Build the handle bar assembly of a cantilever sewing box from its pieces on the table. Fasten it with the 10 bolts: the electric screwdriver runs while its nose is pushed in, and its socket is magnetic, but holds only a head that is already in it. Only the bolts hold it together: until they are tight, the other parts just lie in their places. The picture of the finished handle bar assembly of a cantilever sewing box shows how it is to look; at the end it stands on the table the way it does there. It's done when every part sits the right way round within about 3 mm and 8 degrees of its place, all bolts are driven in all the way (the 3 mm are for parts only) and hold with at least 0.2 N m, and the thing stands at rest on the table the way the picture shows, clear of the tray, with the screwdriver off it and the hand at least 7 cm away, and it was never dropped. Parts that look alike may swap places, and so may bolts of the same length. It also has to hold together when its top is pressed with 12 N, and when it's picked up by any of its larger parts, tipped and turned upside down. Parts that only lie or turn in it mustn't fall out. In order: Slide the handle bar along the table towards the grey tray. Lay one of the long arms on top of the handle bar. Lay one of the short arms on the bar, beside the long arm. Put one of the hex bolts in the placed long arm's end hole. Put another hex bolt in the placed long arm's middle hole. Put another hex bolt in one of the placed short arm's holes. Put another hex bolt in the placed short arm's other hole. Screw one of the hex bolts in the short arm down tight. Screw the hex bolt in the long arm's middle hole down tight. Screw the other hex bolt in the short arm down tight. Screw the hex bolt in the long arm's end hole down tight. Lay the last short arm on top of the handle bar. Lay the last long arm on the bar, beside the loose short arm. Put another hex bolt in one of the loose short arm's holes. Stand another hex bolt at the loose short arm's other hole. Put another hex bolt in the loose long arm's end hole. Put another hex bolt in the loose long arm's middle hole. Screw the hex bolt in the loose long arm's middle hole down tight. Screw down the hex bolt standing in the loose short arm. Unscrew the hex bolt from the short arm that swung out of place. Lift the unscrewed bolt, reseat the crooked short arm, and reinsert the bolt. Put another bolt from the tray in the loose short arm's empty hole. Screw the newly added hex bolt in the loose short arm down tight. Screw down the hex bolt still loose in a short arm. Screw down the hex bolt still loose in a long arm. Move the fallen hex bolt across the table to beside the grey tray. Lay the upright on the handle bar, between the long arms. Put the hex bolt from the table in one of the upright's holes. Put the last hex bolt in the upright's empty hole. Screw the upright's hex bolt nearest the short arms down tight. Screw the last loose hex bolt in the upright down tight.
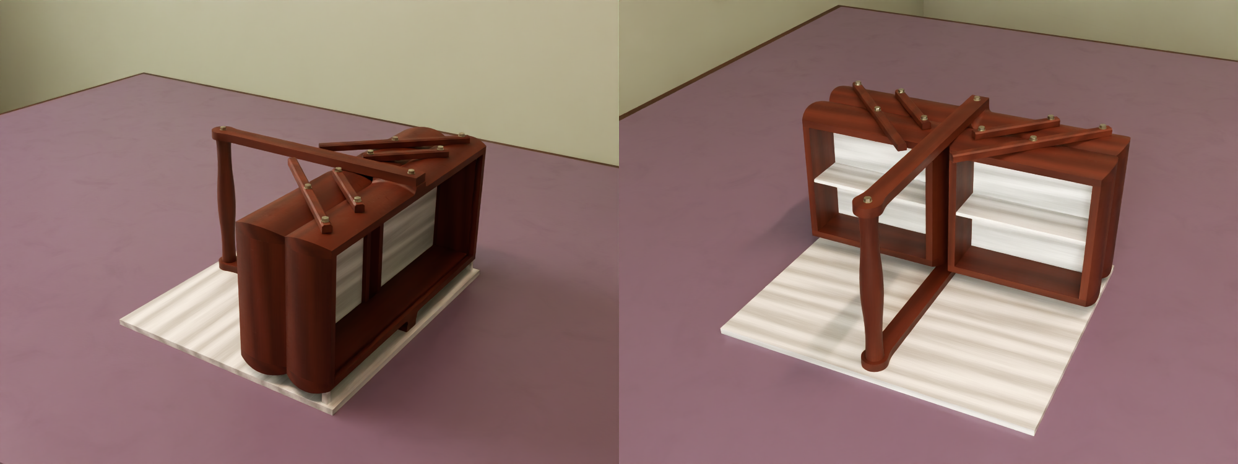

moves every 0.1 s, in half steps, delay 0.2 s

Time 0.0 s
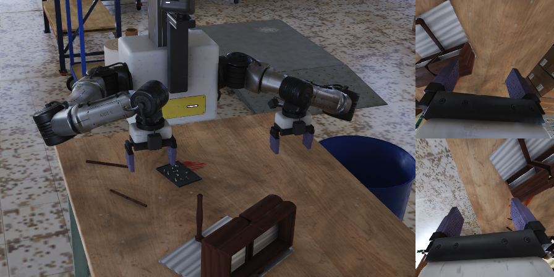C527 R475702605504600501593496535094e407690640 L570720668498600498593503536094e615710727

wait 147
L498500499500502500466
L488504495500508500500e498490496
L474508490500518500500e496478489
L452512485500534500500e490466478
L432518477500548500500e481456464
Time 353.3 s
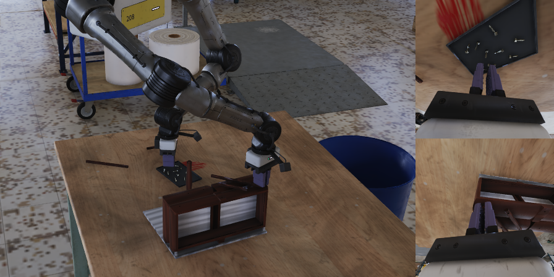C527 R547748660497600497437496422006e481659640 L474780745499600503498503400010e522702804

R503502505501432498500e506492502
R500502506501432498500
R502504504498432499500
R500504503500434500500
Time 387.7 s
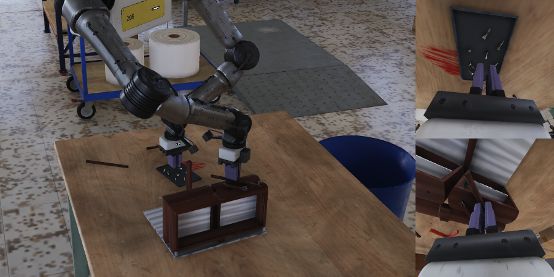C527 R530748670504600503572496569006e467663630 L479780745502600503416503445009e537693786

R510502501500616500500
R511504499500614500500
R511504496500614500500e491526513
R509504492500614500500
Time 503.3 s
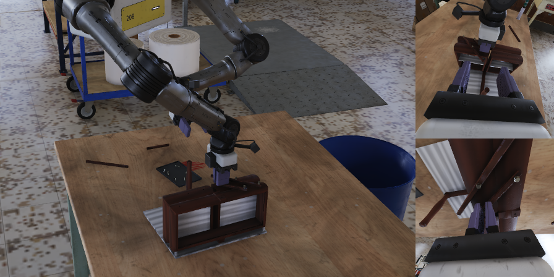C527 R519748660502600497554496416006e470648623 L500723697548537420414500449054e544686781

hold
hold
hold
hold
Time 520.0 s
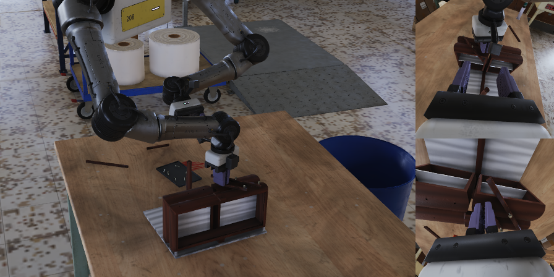C527 R521749662503600501587497549006e446681631 L500723697547537420414500449054e544686781

R501502498500620497500
R501502498500620500500
R501502498500620500500e485530532
R501502498500620500500
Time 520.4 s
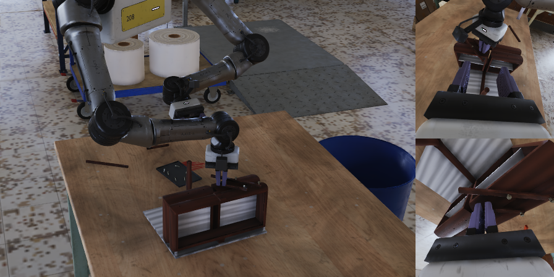C527 R520749661504600499596496473006e442689637 L500723698548537420414500449054e544686781

R501502498500590500514
R500502497499502502504
R500502497498420499500
R500502497498386499500
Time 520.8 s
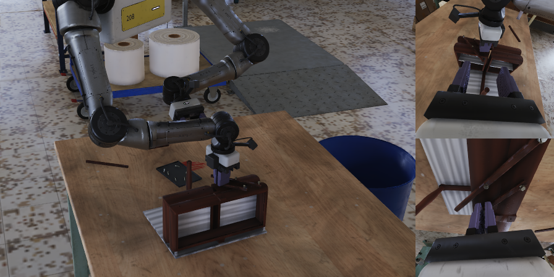C527 R520749660502600497570497429006e441693642 L500723698548537420414500449054e544686781

R498500499500380500500
R500500503500380500500
R502500501500380500500
R500498500500380500500e521464470
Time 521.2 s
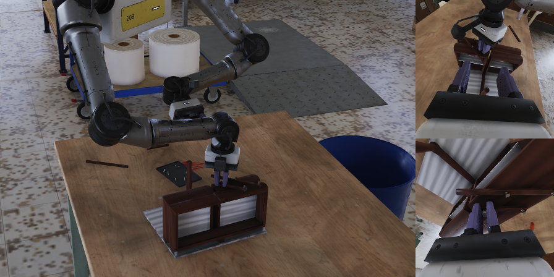C527 R521749661504600500598496519010e443687635 L500723697548537420414500449054e544686781

R500498500500382500500
R498500499500382500500
R500500500502382501500
R502500501502382501500e523466480
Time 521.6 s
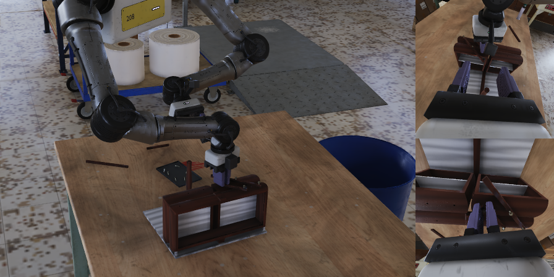C527 R521749663503600503546496589010e447680630 L500723697548537420414500449054e544686781

R502500501500382500500
R500498500500380500500
R500498500500382500500
R500500500500382500500e522466487
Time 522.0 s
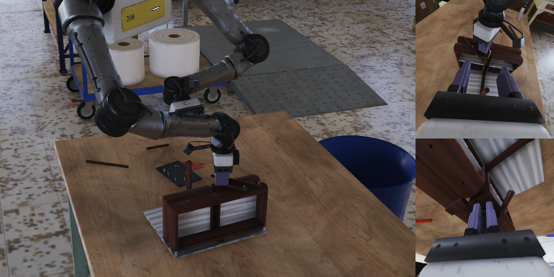C527 R519749664499600504460496592010e451673626 L500723697548537420414500449054e544686781

R500500500500382500500
R501498498500380500500
R500500500500380500500
R500500500500382500500
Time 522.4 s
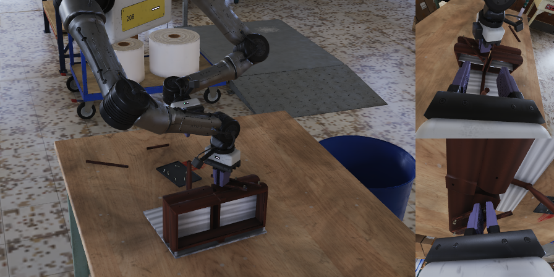C527 R518749663497600502407496537010e456666624 L500723697548537420414500449054e544686781

R500500500500382500500e522468496
R500500500500382500500
R500500500500382500500
R497500500500382500500
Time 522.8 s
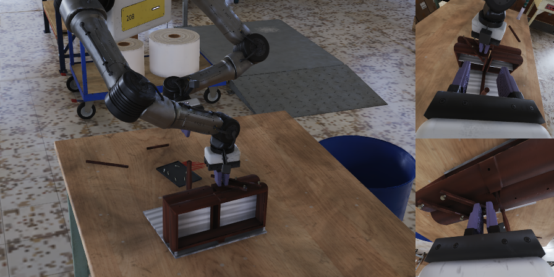C527 R517749662497600498419497442010e460660623 L500723697548537420414500449054e544686781

R500498500500382500500
R500500500500380500500e524472500
R500500500500380500490
R500498500500382500500
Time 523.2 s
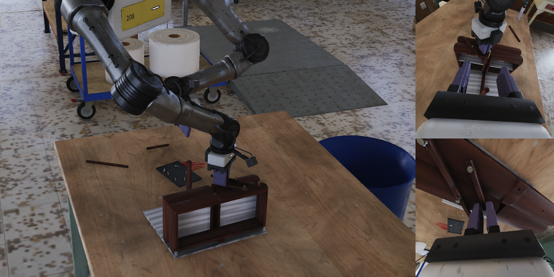C527 R518749661499600497484496401010e464654623 L500723697547537420414500449054e544686781

R500498500500396500500
R500500500500440500500
R500500500500482500500
hold
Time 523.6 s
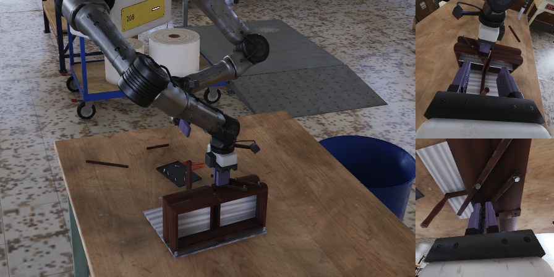C527 R519749660502600497552496415006e468651623 L500723697548537420414500449054e544686781

hold
hold
hold
hold
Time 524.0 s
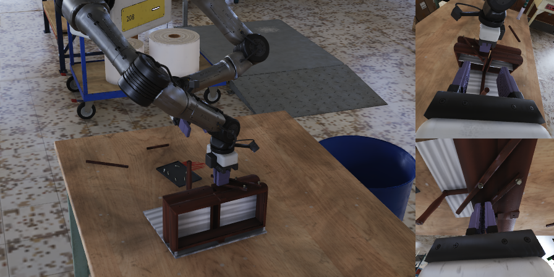C527 R519749660502600496552496415006e468650623 L500723697548537420414500449054e544686781

hold
hold
hold
hold
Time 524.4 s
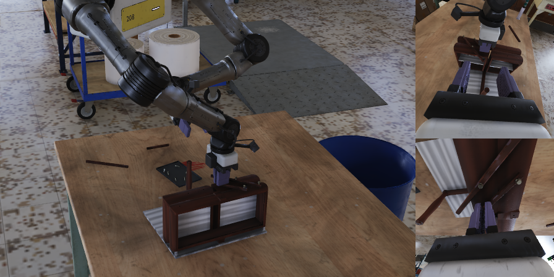C527 R519749660502600496552496415006e468651623 L500723697548537420414500449054e544686781

R500502500500530500500
R500502500500578500500e490514499
R500504500500610500500
R499504502500618500500
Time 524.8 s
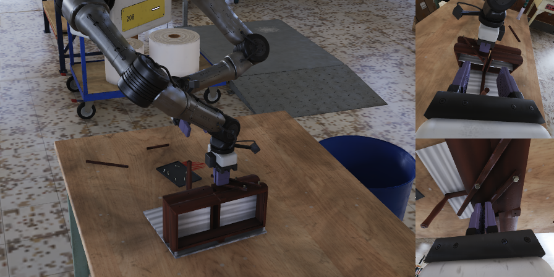C527 R518749660500600496516496401006e466652623 L500723697548537420414500449054e544686781

R500504503500620500500
R500504503500620500500e482526503
R502504501501620498500
R502504501501620498500
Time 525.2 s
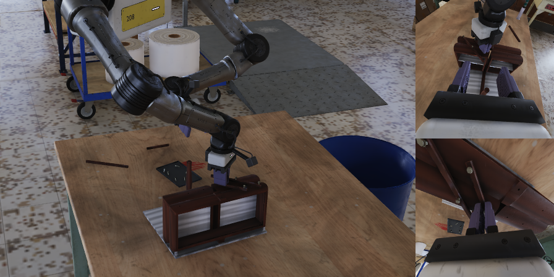C527 R517749661497600497442496419006e462657623 L500723697548537420414500449054e544686781

R502504501500620500500
R500504500500618500500e483526504
R500504500500618500500
R500504500500620500500
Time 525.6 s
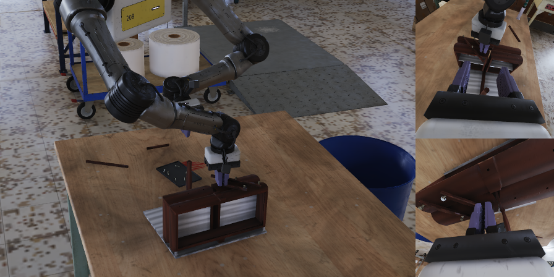C527 R517749663496600501400496505006e458663623 L500723697547537420414500449054e544686781

R500504500500620500500
R500504500500620500500
R500504500500620500500e481528510
R500504500500620500500
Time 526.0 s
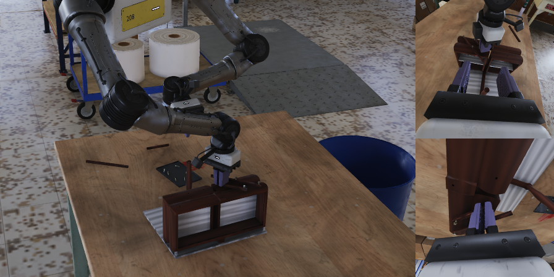C527 R519749664498600504442496581006e453670625 L500723697547537420414500449054e544686781

R500502500500618500500
R499502502498620499500
R499502502498620499500e480530517
R500502500500618500500
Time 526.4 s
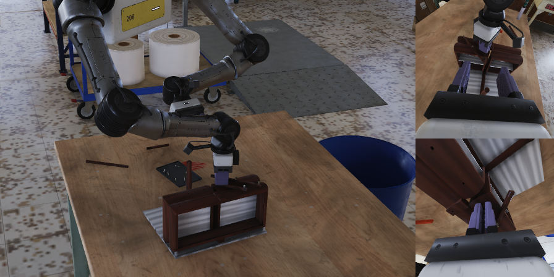C527 R520749663502600503528496596006e449676628 L500723697548537420414500449054e544686781

R500502500501618498500
R500502500500620500500e483532522
R500502500500620500500
R500504500500618500500
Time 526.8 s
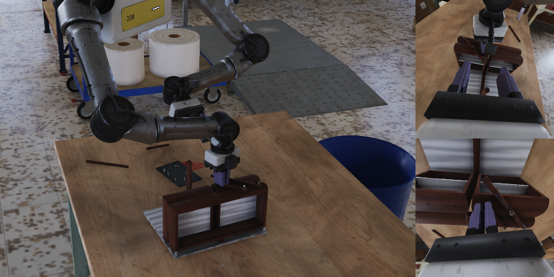C527 R521749662504600501592496539006e445683632 L500723697547537420414500449054e544686781

R500504500498618499500e484532531
R500504500498618499500
R500504500500618500500
R500502500500618500515
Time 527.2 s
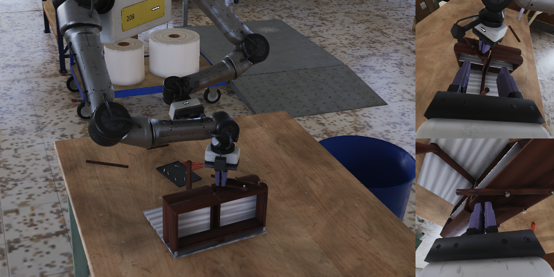C527 R520749660503600498593496463006e441690639 L500723697548537420414500449054e544686781

R500502500500558500504
R500502500498462499500
R501500498498398499500
R500498500500380500500
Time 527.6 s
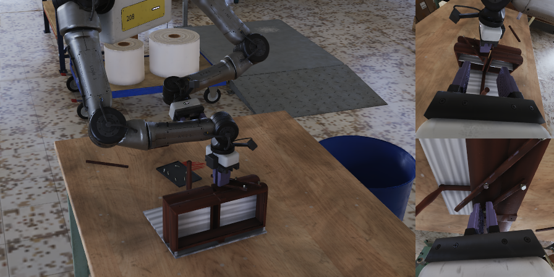C527 R520749660503600497581496441010e440694643 L500723697548537420414500449054e544686781

R500500500502380501500
R500500500500382500500e519464463
R501500498500382500500
R501498498502380501500
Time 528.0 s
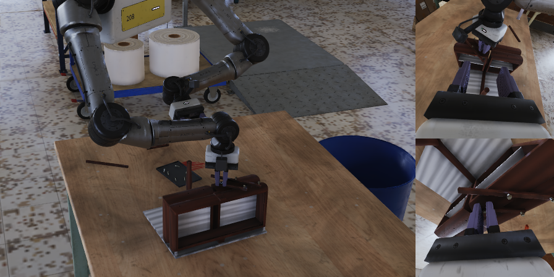C527 R521749661504600500599496516010e443687635 L500723697547537420414500449054e544686781

R500498500502380501500
R500500500500382500500e518464476
R500500500500382500500
R500500500500380500500
